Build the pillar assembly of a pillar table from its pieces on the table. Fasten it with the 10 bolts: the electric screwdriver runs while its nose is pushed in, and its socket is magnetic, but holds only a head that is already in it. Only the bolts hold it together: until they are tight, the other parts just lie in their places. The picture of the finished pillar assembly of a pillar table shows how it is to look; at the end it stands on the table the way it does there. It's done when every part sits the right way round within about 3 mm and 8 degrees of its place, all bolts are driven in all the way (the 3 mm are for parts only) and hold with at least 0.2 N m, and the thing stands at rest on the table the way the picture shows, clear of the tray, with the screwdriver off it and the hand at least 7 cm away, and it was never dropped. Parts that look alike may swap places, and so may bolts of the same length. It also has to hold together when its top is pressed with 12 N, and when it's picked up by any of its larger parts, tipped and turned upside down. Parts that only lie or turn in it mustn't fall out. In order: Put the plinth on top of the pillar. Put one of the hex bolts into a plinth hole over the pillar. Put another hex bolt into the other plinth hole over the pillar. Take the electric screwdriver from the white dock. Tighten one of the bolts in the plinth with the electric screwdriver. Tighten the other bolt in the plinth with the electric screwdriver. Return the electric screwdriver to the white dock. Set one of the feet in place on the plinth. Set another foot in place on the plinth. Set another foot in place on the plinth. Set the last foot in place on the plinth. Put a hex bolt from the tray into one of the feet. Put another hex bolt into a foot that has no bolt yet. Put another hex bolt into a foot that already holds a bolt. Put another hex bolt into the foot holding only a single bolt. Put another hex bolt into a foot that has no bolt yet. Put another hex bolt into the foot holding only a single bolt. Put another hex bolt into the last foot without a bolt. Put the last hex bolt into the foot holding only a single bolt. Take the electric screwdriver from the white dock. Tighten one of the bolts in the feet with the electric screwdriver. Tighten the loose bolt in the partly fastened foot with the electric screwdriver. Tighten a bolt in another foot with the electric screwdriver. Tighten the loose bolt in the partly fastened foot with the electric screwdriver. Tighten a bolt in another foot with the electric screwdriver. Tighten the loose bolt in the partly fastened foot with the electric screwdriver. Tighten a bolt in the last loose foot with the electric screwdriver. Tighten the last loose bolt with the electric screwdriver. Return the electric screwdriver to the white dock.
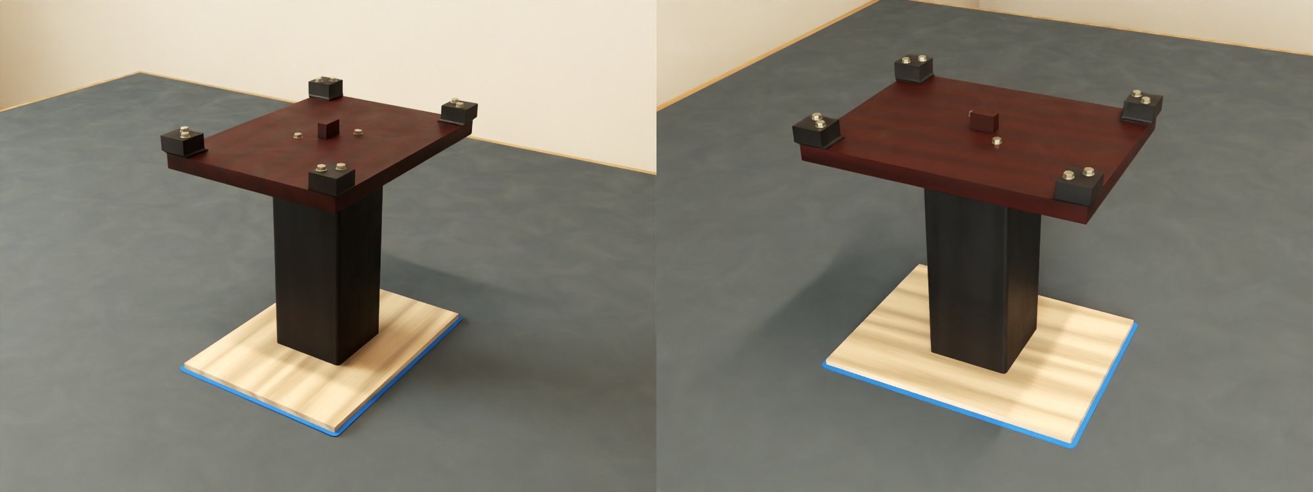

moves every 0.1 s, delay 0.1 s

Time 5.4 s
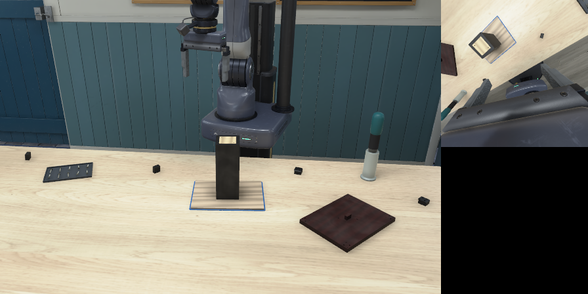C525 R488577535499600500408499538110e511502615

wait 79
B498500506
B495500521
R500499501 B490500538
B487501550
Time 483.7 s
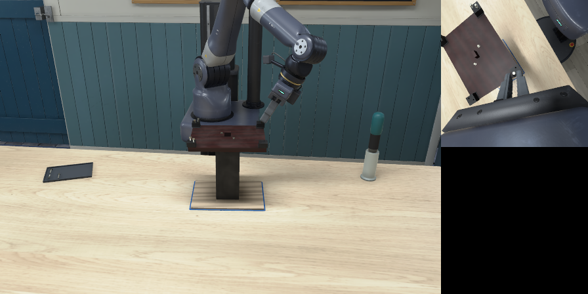C525 R529604523455588514533502594012e514514578

R482487502504494496506
R471491503506492494500
R463494503508489492500
R458496503509487492500
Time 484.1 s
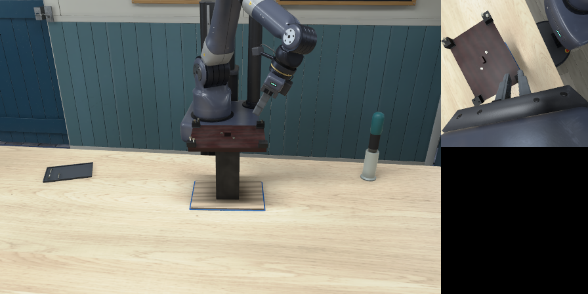C525 R522598523459590516524494597018e508511581

R456497503509487492500
R456497504509487491500
R458497504509487491500
R459497504509487491500
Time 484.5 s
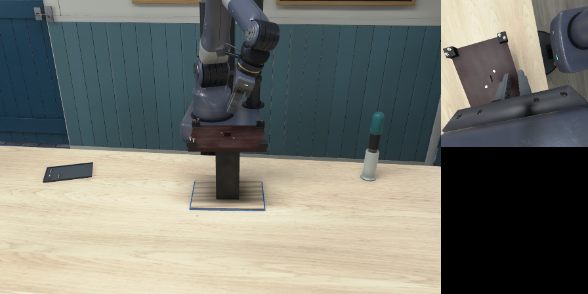C525 R503597525467592521503478598018e498507585

R458497504509486491500
R458498503509486492500
R457500502509487492500
R456503502510487491500
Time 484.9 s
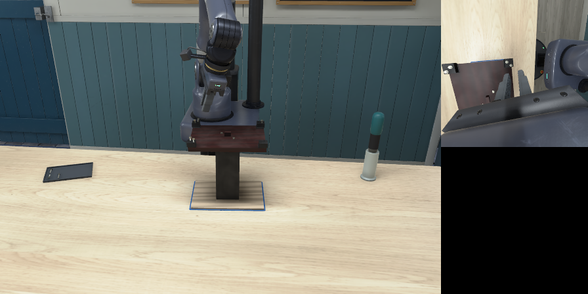C525 R485596526475592529480466592018e492507586

R456507504510486491500
R457513504509486492500
R457518503509486492500
R458520503509487492500
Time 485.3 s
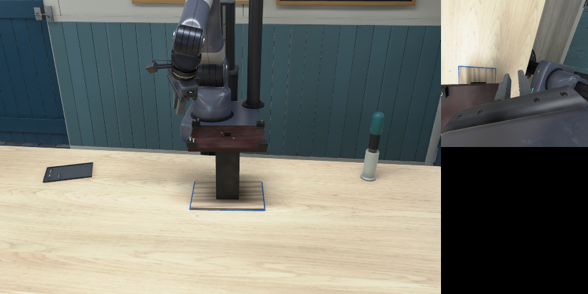C525 R465599527481590538457457579018e485509580

R458520504509487492500
R458520503509486492500
R458521503509486491500
R457521502509486491500
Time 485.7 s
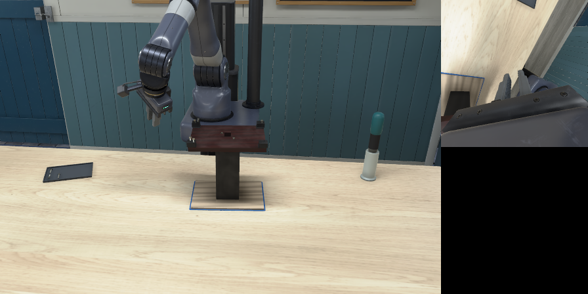C525 R447609529484586548436454562018e476515570

R456520502509487492500
R457521502509487492500
R460521503509486492500
R459520504509486492500
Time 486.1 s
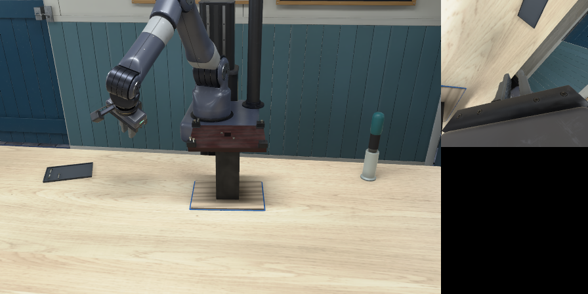C525 R428618529485581557420457541018e465524561

R456518505509486492500
R455518505509486492500
R458518504509487492500
R459518503509487492500
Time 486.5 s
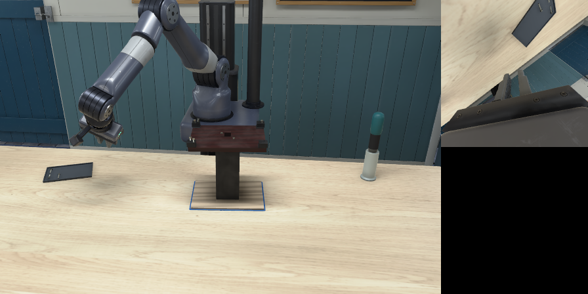C525 R408627531483574565408464517018e453536554

R459518503509486492500
R460518504509486492500
R461518504509486492500
R458520503509486492500
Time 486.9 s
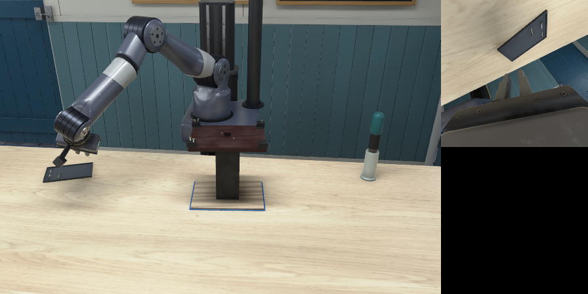C525 R390635532479567571403476494018e443550549

R455522503509486491500
R456522504509487492500
R460520504508488494500
R470518503506490495500
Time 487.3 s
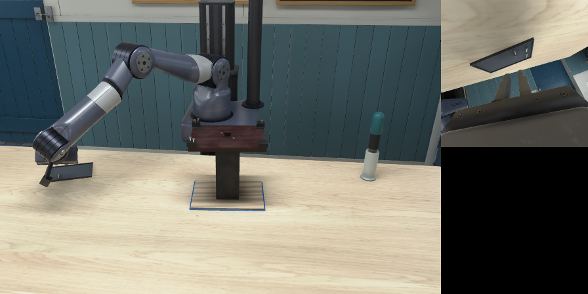C525 R371645534473559576404492472018e433569547

R480515501504493496500
R490510499502496498500
R497506499
R500502500500499501500
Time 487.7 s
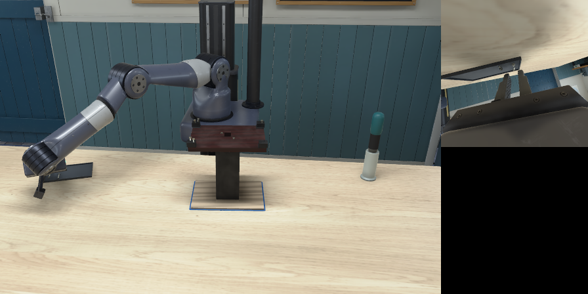C525 R362651535469556577407501462018e429583547

hold
hold
hold
hold
hold
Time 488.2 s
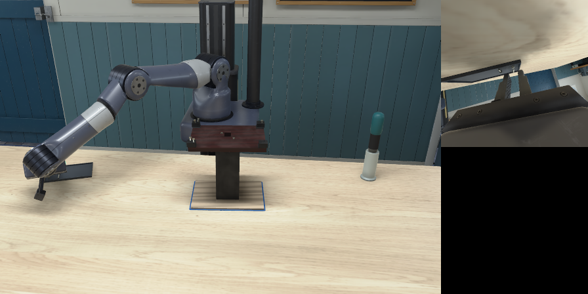C525 R361652534468556577408500461018e430583547

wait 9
R500501501
R501505501
R502506501
R502503500
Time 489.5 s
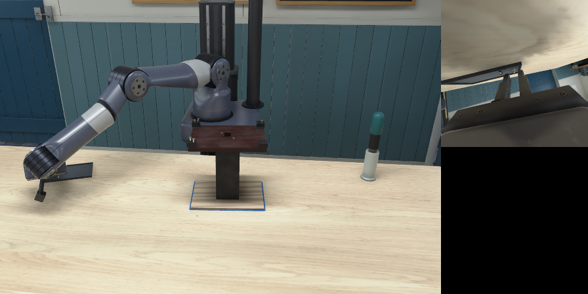C525 R362654534468556577408500461018e429584547

R501501500
hold
hold
R500499501500500500491
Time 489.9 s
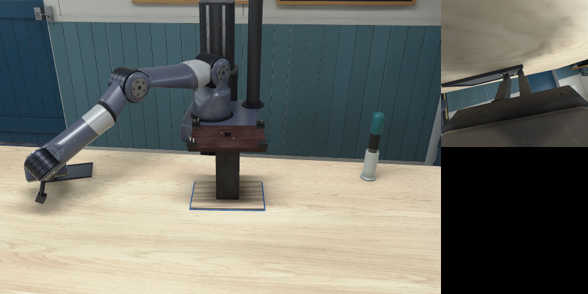C525 R362655534468556577408500461018e430585547

hold
hold
hold
hold
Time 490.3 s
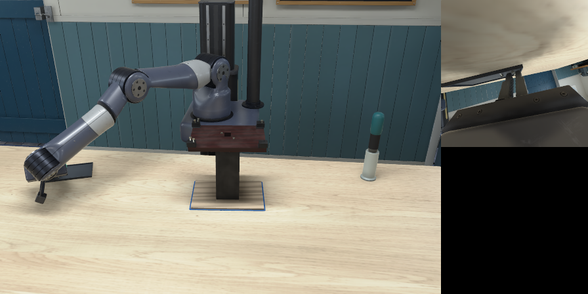C525 R362655534468555577408500461008e430585547

R501501500
R501502500
hold
R501500501
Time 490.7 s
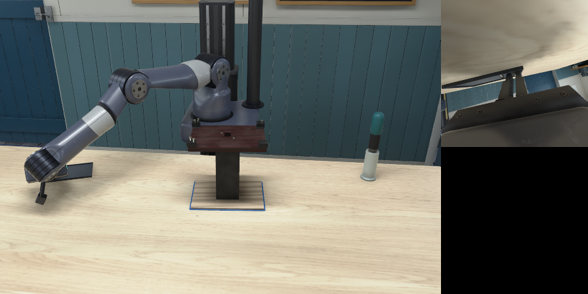C525 R362655534468555577408500462008e430586547

R501500501499500500492
hold
hold
hold
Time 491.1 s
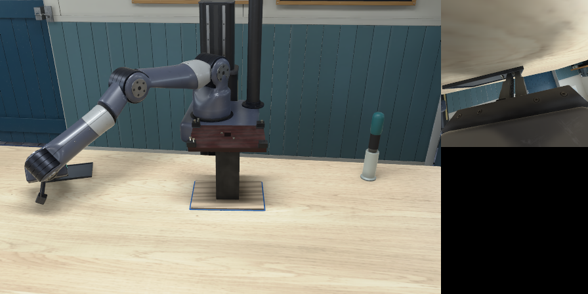C525 R362655534468556576408500461006e430585547

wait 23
R500499501
R500497501
R501492502
R503486502
R509482501498500499500
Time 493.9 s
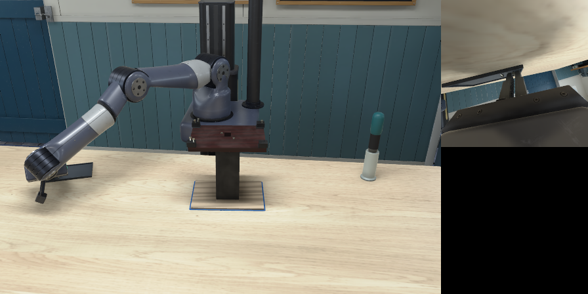C525 R362654534468556576408500461006e430583547

R517477500496501499500
R527475500493501498500
R537477500491501497500
R543478499489502496500
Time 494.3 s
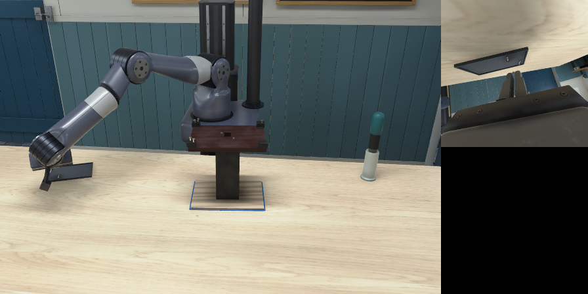C525 R369645534469561573408499462006e433567548

R545478498489502496500
R546478499489502496500
R547479499488502496500
R548480499488502496500
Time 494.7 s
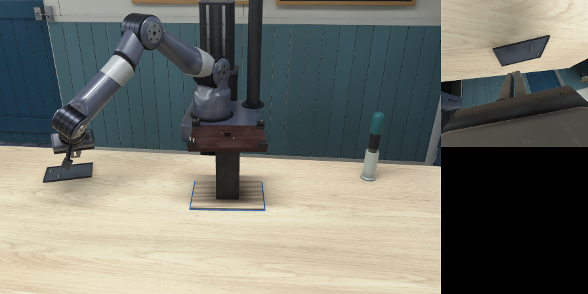C525 R388636533474574563407498463006e444544553

R548479499489502496500
R549477499489502495500
R548477499488502495500
R548478500488502496500
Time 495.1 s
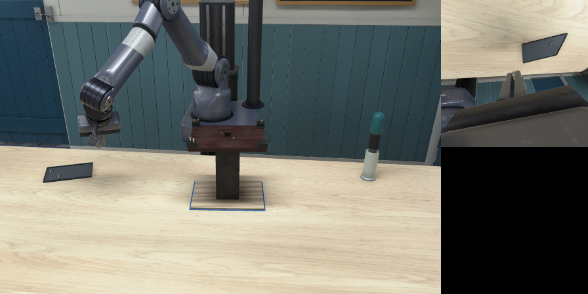C525 R409627533480585549406497466006e456527562

R548478499489502496500
R548479498489502496500
R545480499489501496500
R544480499489501495500
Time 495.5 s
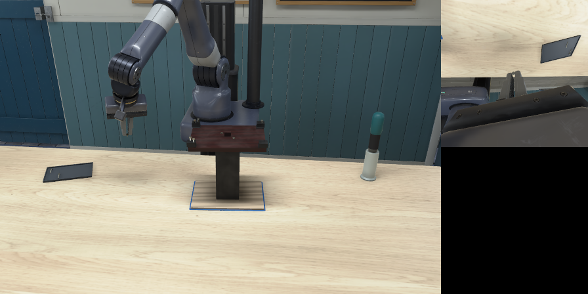C525 R430617532485593534405496469006e469514575

R545478497488502495500
R544478496488502496500
R543478495489501496500
R543479495489501496500
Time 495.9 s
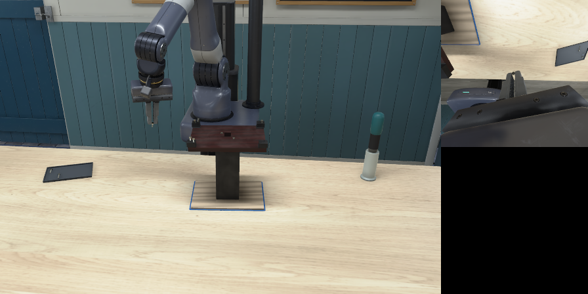C525 R450608531492598517404497471006e479506589

R545479495488502496500
R546480497488502496500
R546482498488501495500
R548486498488501495500
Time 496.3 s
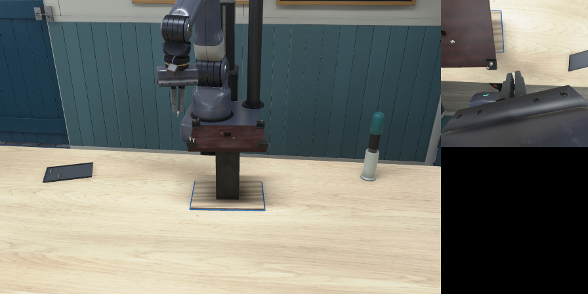C525 R470599530497600500403497474006e486502604

R549492497489501495500
R550497497488501496500
R549501497487502496500
R549503497487502495500
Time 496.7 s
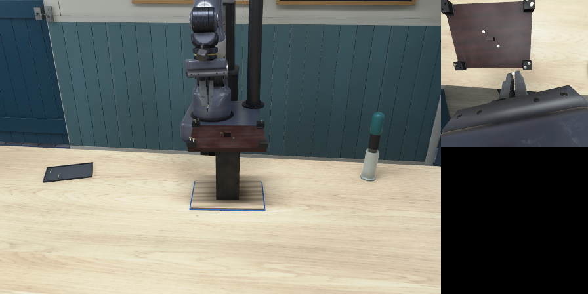C525 R492596529503598482403498476006e489502615

R548503497488501495500
R547503497488501495500
R543506498489501496500
R536508498491501497500
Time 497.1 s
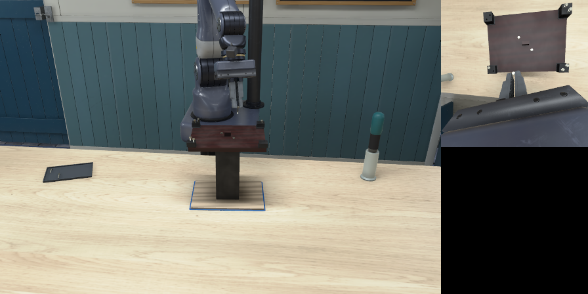C525 R513597528508593463402500479006e487502620

R525509498494500497500
R515508499496500498500
R506506499
R501503499
